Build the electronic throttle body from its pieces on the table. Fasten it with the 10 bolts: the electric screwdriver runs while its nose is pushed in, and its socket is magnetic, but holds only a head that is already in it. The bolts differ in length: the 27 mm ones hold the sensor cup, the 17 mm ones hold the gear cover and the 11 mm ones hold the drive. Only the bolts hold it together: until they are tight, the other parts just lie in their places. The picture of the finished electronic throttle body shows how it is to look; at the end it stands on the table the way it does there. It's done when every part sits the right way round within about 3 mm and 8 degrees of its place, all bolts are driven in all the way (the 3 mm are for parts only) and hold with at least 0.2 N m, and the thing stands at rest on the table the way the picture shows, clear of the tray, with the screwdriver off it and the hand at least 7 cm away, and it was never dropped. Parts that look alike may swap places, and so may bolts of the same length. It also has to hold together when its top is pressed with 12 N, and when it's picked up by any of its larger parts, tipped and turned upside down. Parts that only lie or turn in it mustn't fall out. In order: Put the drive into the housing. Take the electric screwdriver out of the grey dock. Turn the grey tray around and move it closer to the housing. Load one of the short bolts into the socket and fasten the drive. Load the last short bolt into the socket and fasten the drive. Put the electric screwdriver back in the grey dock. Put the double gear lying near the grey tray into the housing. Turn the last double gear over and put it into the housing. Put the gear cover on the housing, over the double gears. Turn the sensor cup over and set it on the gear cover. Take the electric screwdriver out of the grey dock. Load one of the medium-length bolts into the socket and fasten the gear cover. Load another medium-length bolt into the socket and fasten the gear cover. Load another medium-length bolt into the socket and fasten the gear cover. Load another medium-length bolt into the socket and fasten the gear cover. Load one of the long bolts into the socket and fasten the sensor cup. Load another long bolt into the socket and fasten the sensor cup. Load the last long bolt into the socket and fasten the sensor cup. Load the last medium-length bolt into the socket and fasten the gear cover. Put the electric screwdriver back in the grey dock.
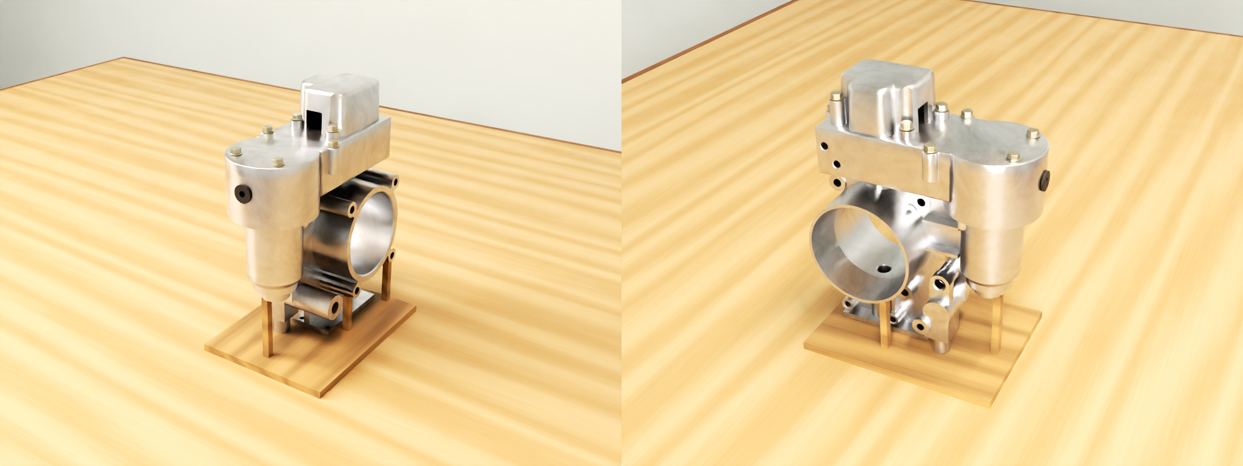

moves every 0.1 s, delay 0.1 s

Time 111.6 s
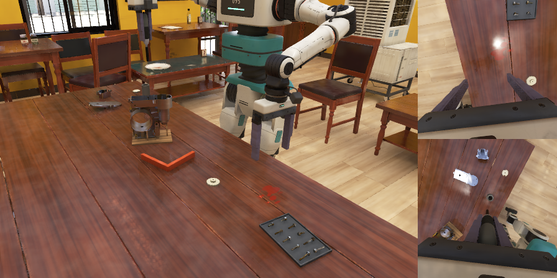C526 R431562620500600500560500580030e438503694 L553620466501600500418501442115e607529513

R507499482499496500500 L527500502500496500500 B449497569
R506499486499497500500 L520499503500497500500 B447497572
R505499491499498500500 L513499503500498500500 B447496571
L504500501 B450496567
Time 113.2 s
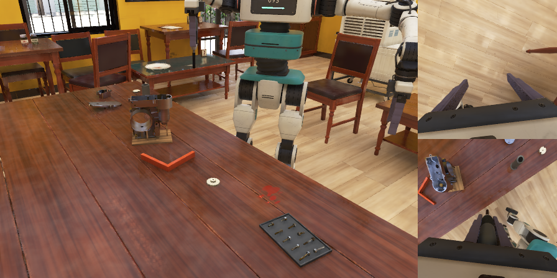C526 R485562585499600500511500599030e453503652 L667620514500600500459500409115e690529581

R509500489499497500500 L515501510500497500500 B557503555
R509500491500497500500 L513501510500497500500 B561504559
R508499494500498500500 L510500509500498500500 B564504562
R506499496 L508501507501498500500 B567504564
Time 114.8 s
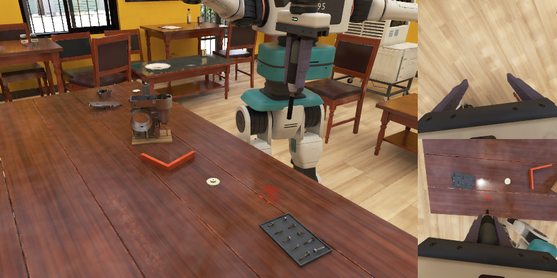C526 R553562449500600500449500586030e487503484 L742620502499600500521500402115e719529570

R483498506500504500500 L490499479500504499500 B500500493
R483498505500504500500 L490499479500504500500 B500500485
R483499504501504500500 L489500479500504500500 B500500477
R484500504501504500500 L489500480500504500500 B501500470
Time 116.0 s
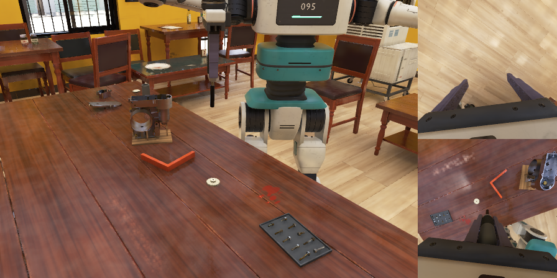C526 R498562475500600500495500600030e452508533 L689620434500600501473500404115e697532506

R494499505501501500500 L491500495 B501500423
R496499505501501501500 L493500496499501500500 B501500421
R497499504500501501500 L494500496499501500500 B501500419
R498499504500501500500 L496499498 B501499419
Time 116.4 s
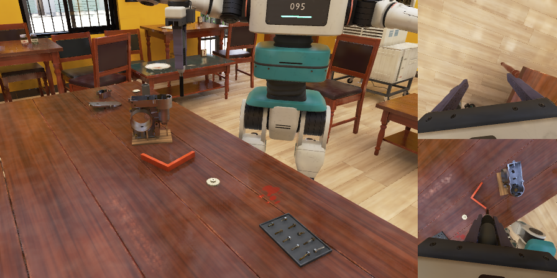C526 R474562501500600501522500598030e445509568 L648620411500600501449500414115e674532479

L497499499500501500500 B501499419
R500499500 L500500500 B501500421
R502499498 L503500500 B501501423
R503499496 L507500500499499500500 B501500427
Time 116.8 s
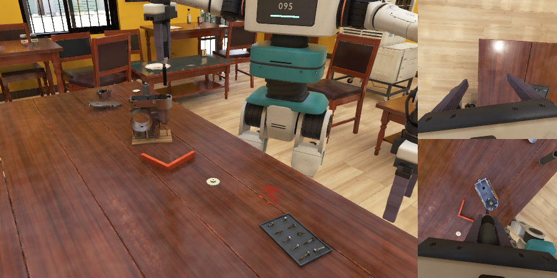C526 R459562531500600500546500589030e447510603 L604619399500600501428501430115e645533458

R502499494500499501500 L507500500499498500500 B501500430
R501499494500498500500 L509500501 B501500434
R502499493500498500500 L511500500500499500500e508495500 B501500439
R502498491500498500500e499495493 L513500499500498500500 B501500446
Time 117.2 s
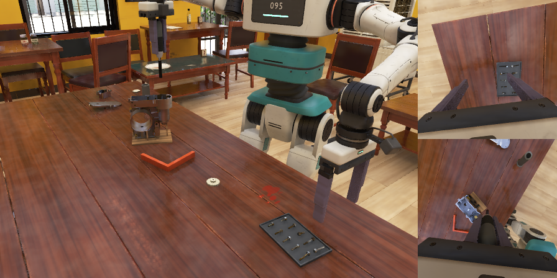C526 R452562556500600500563500578030e456509629 L568620397500600500416500446115e621532446

R501498489500498500500 L515499499500497500500 B501500452
R502499488500497500500 L517500498500497500500 B501500458
R502500487500497500500 L517501497500497500500 B500500465
R501499486500497500500 L518500497500497500500 B500500473
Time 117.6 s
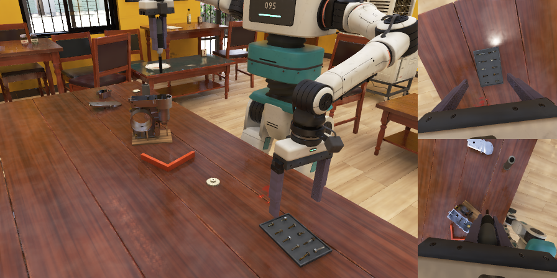C526 R451562571500600500572500570030e464507643 L547619400501600500410501456115e606530441

R501498485500497501500 L520500497500497500500 B500500481
R501499484500497501500 L521500496500497501500 B500500489
R501499484500496500500 L521500496500497501500
R501499486 L520500496500497500500
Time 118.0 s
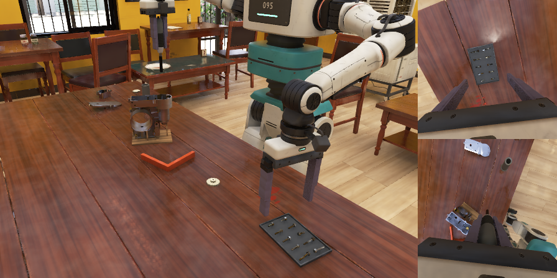C526 R451562572499600501573500568030e467505645 L544620401500600500409500457115e605530439

R501499489499498500500 L515500497501497500500
R500499494 L508500499
R500499498500499500500 L503500500
hold
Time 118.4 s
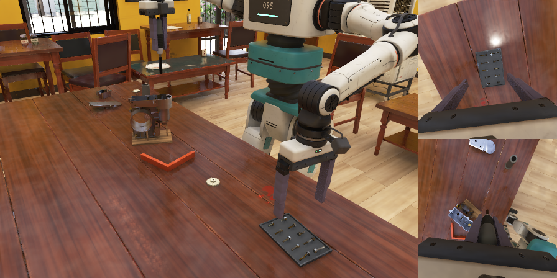C526 R451562568500600500570500571030e465505641 L551620399500600500411500454115e610529439

hold
R500499500
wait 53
L498500499
L495500499
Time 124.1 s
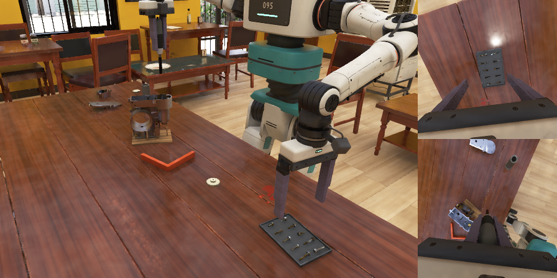C526 R451562567500600500570500571030e465505640 L551620399500600501411500454115e610529439

L493500498
L493500497
L494500498
L495500498
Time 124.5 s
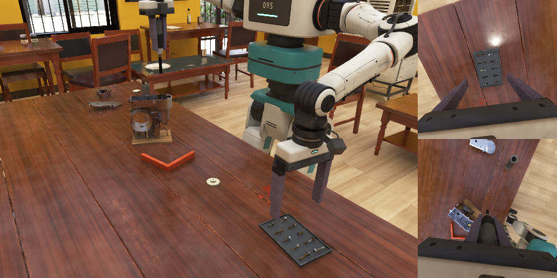C526 R451562567500600500570500571030e465505640 L548620398500600501411500454115e607530439

hold
hold
hold
hold
hold
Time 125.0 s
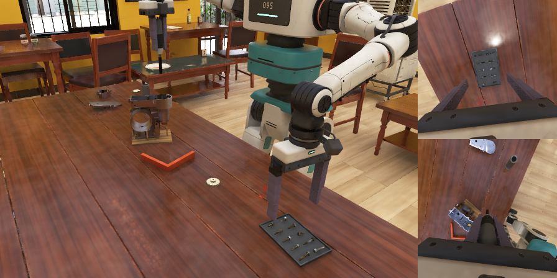C526 R451562567500600500570500571030e465505640 L547620398500600501411500454115e606530439

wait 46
L500503499
L501511497
L502520495
L502529493499499500500
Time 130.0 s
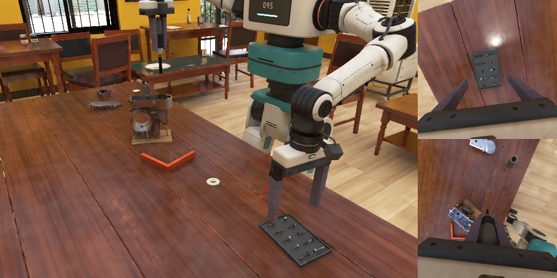C526 R451562567500600500570500571030e465505640 L548623397500600501411500454115e605531439

L502532493
L501528495
L500521497
L501513499
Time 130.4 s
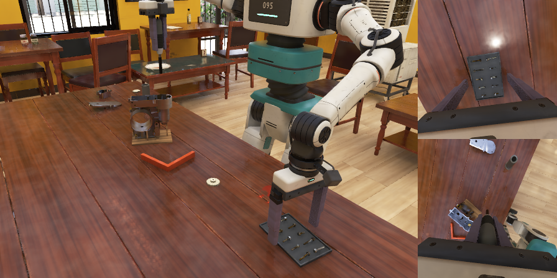C526 R451562567500600500570500571030e465505640 L548636394500600500412500453115e600537441

L501506500
hold
hold
hold
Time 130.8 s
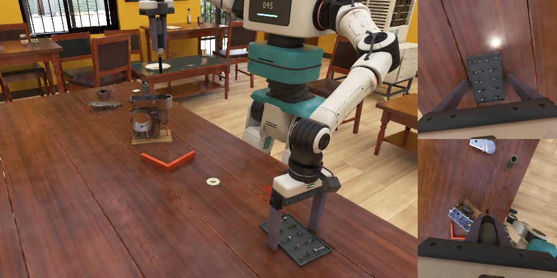C526 R451562567500600500570500571030e465505640 L548638394500600500412500453115e599539441

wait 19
L500500500500500500460
L500500500500500500460
L500500500500500500460
L500500500500500500460
L499500499500500500490
